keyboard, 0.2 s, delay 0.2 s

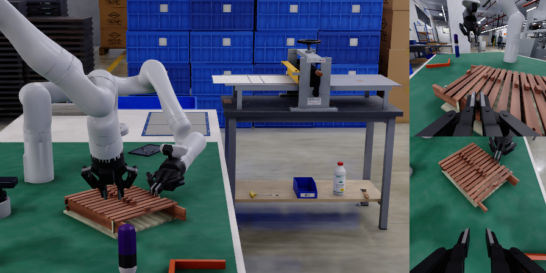R -223 497 1439, -1 86 50, 100 0 2, 28. L -140 603 1769, -32 17 -93, -95 -1 32, 6. Camera 669, 0 24 97, 100 0 0

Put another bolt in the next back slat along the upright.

L> d1 r2 w2 z4
